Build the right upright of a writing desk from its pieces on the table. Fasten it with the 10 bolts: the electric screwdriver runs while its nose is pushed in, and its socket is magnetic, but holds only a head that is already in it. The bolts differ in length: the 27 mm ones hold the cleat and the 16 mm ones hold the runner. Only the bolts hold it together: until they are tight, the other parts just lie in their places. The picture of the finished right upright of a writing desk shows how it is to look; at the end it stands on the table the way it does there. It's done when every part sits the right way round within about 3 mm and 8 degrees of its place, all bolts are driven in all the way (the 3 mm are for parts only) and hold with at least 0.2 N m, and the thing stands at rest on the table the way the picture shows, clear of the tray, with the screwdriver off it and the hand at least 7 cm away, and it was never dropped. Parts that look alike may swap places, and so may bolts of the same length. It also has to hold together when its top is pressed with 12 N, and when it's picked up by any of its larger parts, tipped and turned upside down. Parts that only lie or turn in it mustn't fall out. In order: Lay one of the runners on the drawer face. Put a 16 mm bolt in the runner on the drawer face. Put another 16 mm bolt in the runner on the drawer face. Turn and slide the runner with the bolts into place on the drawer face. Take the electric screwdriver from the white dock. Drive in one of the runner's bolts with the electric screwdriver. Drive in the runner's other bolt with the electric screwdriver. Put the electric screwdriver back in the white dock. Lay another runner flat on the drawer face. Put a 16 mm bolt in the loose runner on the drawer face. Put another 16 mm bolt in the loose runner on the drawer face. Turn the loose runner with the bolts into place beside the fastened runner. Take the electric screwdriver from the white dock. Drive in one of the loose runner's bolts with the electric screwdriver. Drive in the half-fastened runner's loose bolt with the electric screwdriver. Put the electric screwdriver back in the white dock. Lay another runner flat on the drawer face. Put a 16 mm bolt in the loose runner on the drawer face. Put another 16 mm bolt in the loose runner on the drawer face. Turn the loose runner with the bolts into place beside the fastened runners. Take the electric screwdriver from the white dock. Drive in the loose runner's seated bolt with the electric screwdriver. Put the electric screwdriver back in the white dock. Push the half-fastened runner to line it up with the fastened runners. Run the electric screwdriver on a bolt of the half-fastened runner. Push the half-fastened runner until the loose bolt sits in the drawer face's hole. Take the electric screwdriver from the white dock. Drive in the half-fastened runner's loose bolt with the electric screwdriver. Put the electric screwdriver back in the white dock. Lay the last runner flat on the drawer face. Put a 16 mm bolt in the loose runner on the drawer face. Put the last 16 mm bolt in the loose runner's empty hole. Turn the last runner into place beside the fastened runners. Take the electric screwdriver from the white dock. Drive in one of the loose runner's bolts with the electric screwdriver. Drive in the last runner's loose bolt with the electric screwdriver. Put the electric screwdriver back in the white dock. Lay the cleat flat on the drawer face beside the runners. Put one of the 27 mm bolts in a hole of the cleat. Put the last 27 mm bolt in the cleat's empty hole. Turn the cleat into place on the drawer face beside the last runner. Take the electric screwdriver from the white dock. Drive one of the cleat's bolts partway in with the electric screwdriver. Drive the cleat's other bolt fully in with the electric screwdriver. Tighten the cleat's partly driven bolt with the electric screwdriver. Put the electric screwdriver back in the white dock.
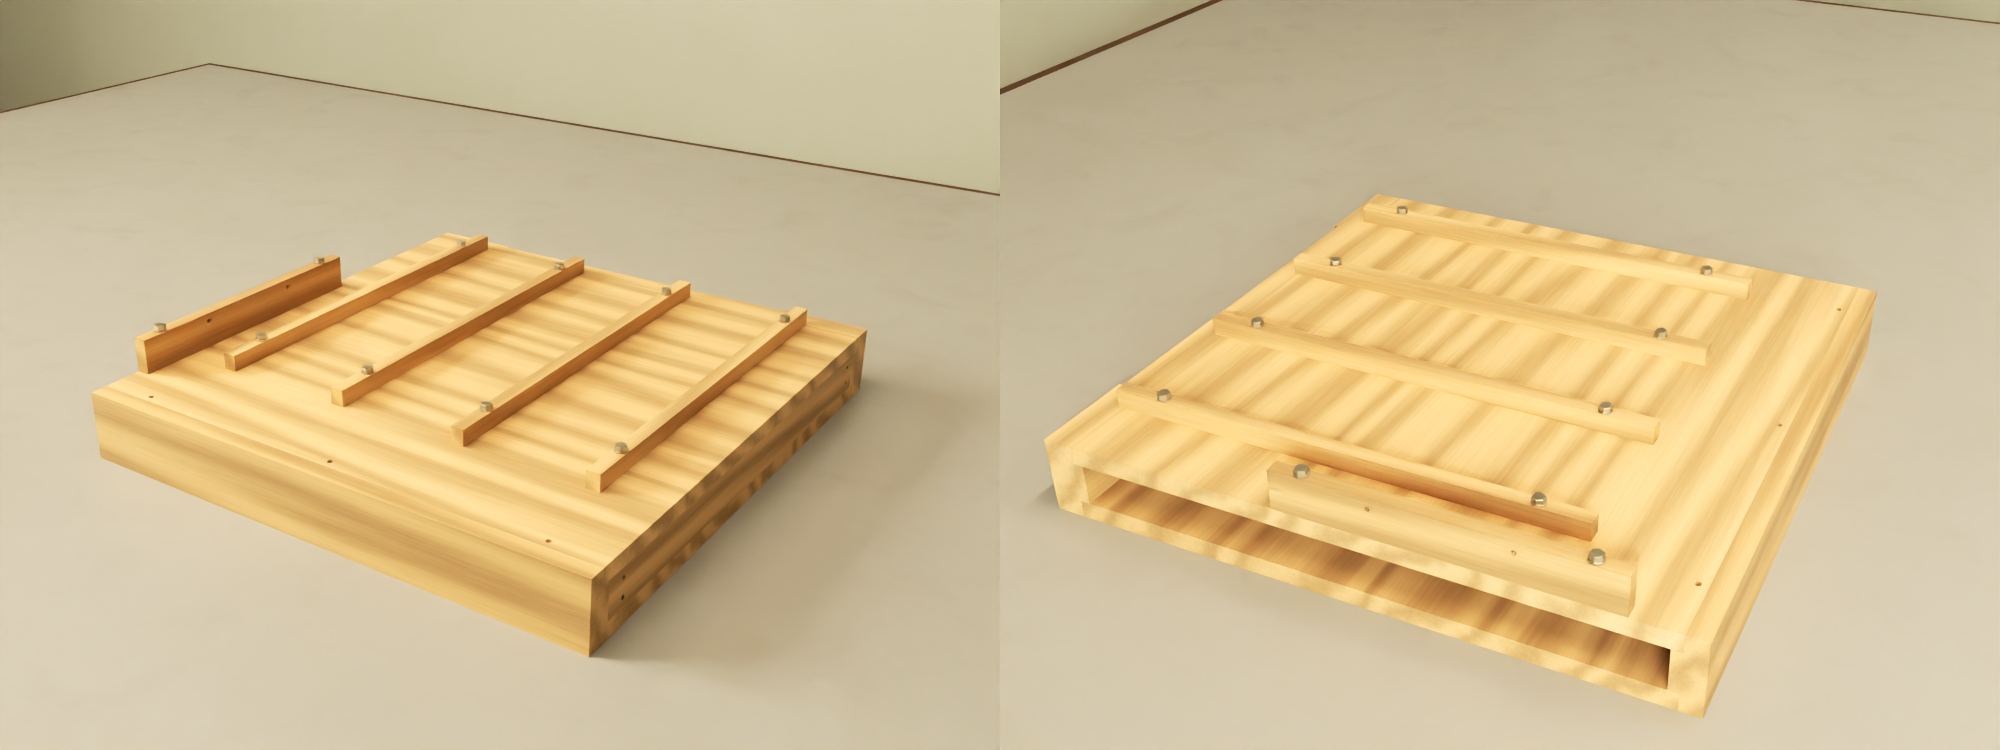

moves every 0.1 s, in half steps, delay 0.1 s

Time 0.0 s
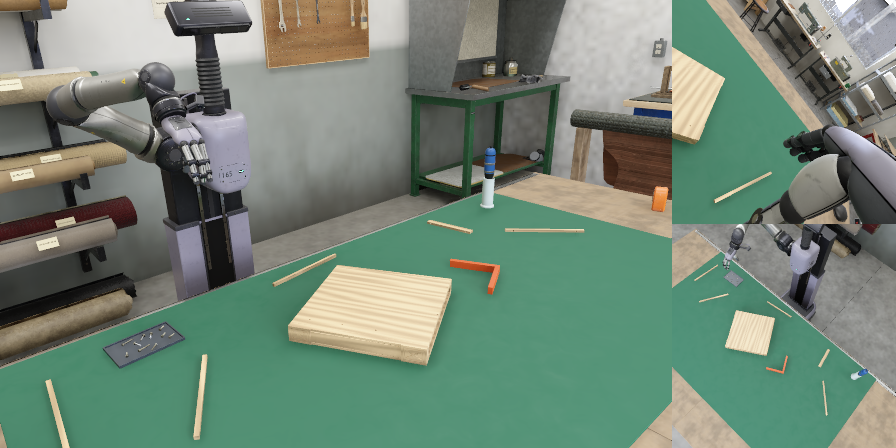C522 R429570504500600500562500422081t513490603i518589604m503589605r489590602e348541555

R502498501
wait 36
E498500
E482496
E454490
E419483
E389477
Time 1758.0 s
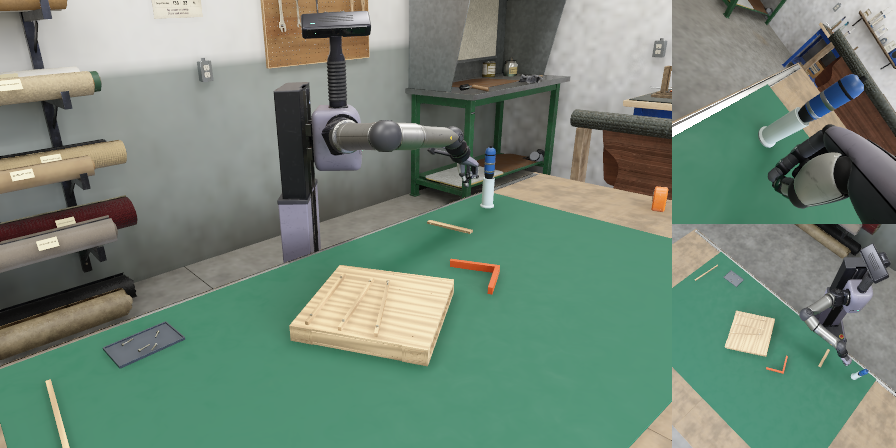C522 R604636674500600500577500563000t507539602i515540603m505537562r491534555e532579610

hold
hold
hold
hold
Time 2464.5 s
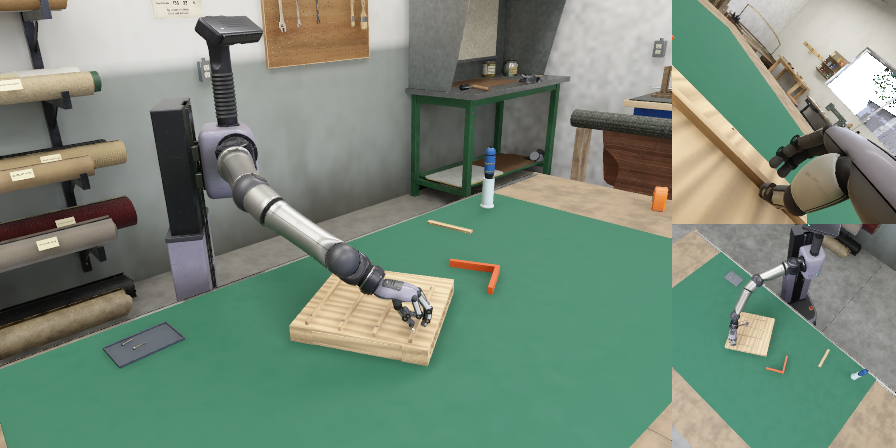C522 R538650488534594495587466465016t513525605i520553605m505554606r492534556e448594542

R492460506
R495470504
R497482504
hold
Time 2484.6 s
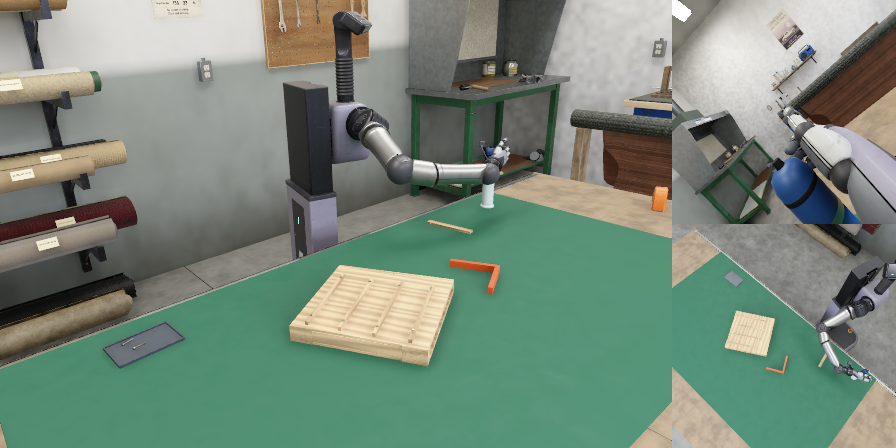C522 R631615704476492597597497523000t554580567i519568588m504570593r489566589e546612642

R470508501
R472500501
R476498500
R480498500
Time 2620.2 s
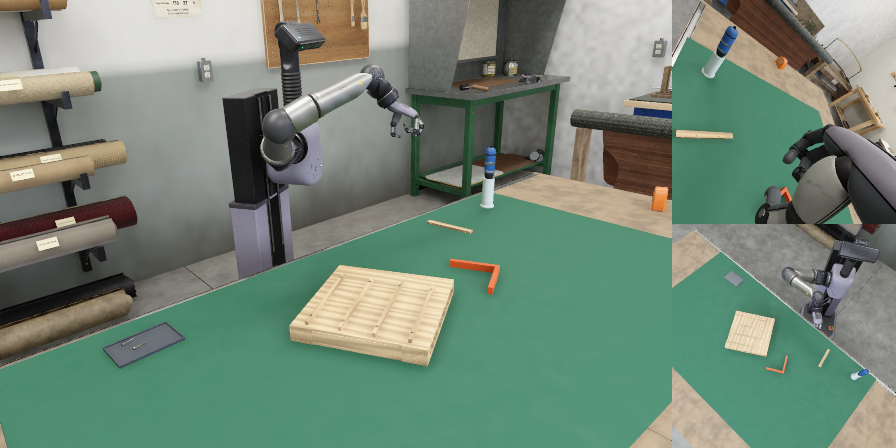C522 R549584625500600500600500498017t513518591i514560592m505536562r492534555e462565592

R554576528500468500500
R571596532500460500500
R579608538500454500500
R582612539500452500500e576538507
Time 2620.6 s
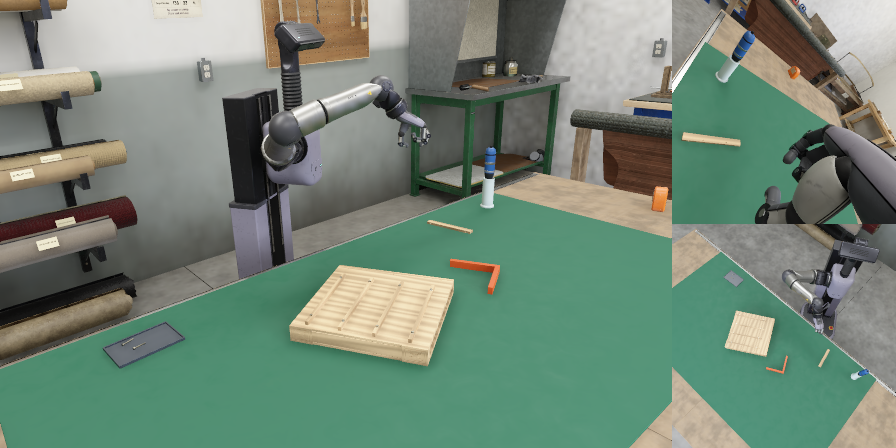C522 R556594628500600500599500512017t513518591i514560592m505536562r492534555e468567592

R582612539499452498500
R583612536501452497500
R582612534501452497500
R584614534499452498500
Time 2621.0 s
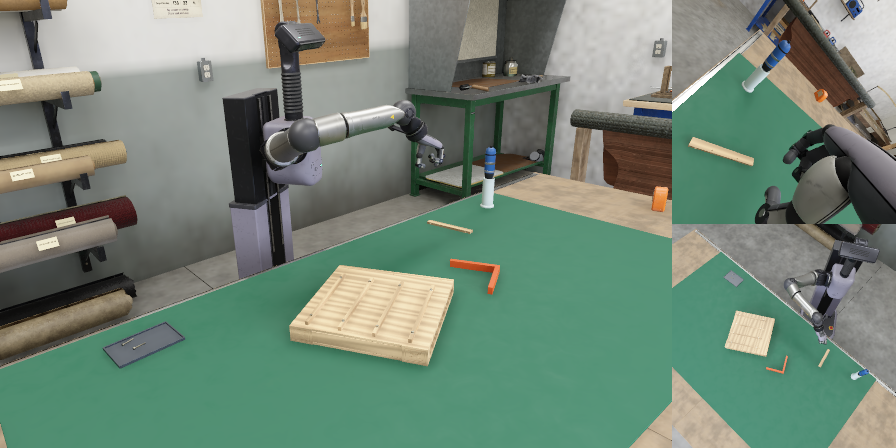C522 R569612633499600500593501537017t513518591i514560592m505536562r492534555e480573594

R584614534499452498500e594574536
R581614532499452498500
R575620533499454498500
R566624532499460498500
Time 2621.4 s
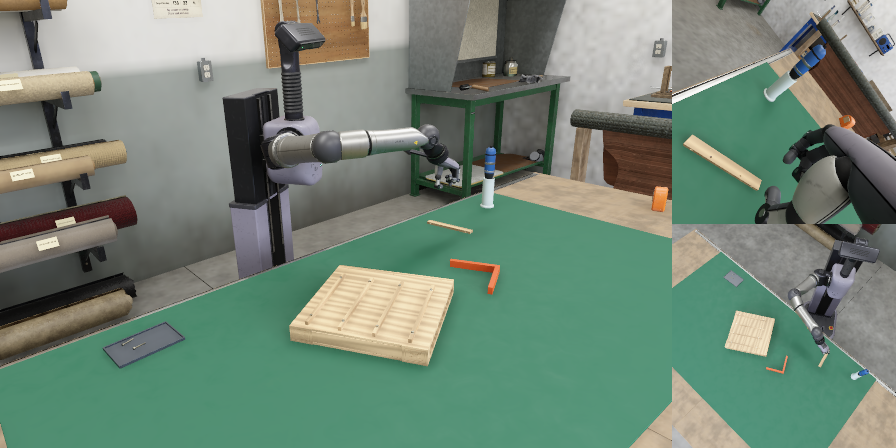C522 R582629638499600500580501560017t513518591i514560592m505536562r492534555e495583599

R549626526499472498500
R529622519499482498500
R513604512
R505582507e510550515
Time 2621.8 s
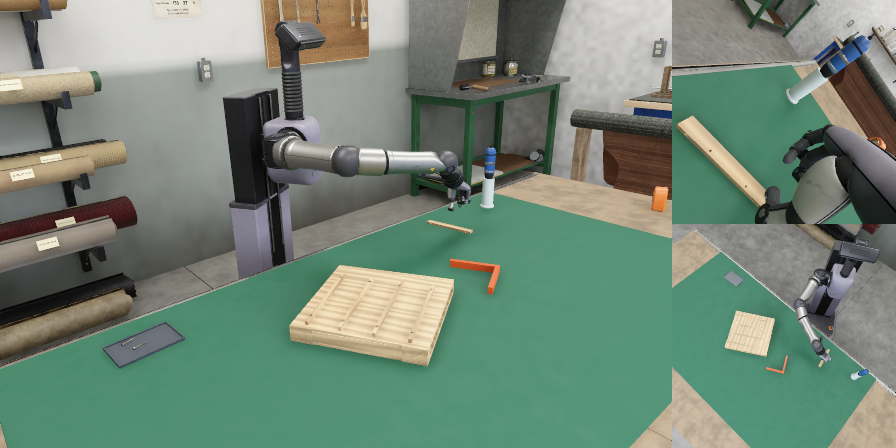C522 R591649642500600500568500574017t513518591i514560592m505536562r492534555e506595608

R500552504
R499526503
R499508503500500500500
hold
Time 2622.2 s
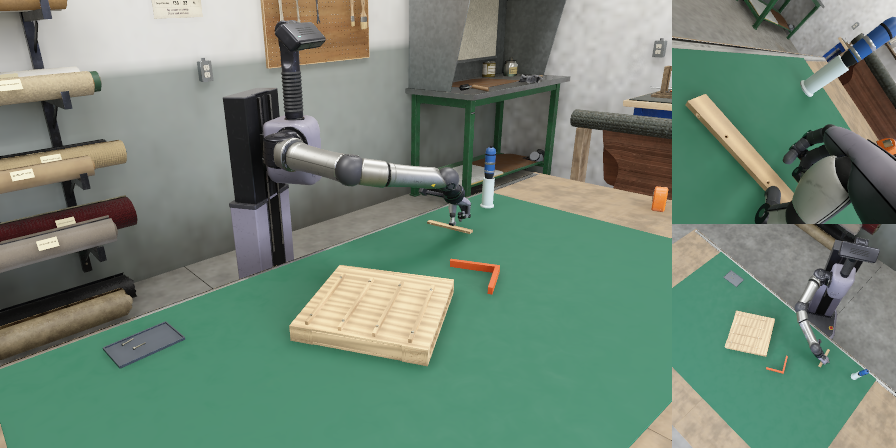C522 R592660643500600500566500575017t513518591i514560592m505536562r492534555e507602610

hold
hold
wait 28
R499506503
R500516506
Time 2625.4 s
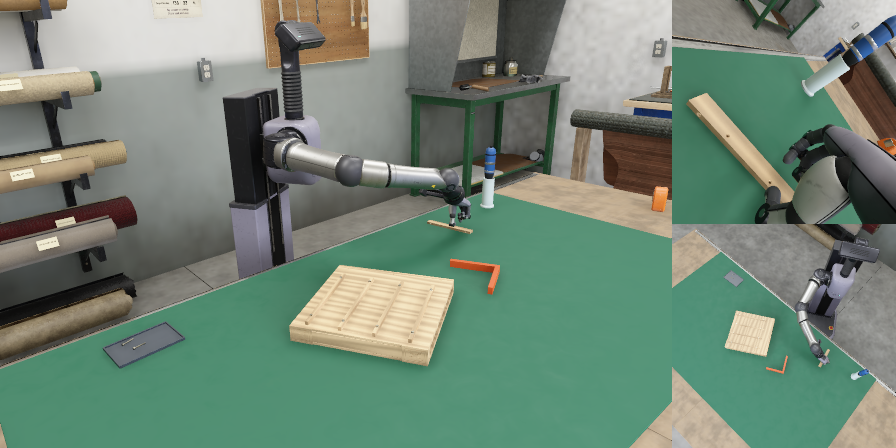C522 R592660643500600500566500575017t513518591i514560592m505536562r492534555e507602610

R501524508
R501526508
R500520506
hold
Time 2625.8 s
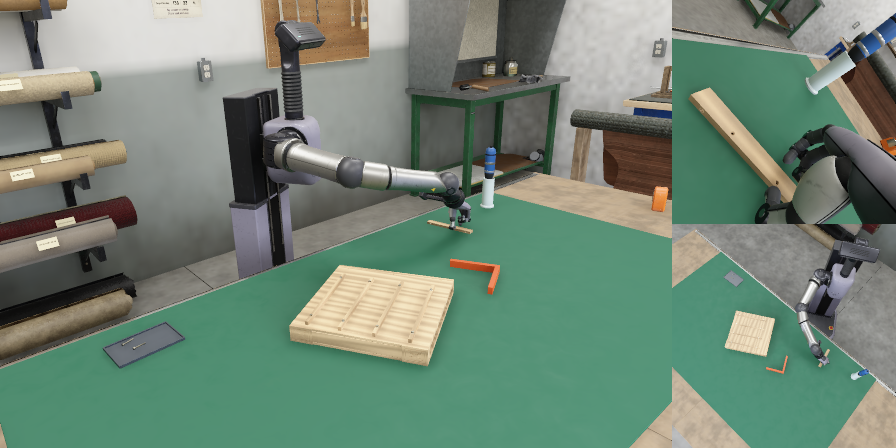C522 R592664644500600500566500575017t513518591i514560592m505536562r492534555e508603611

hold
R498500501
hold
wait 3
R499500503
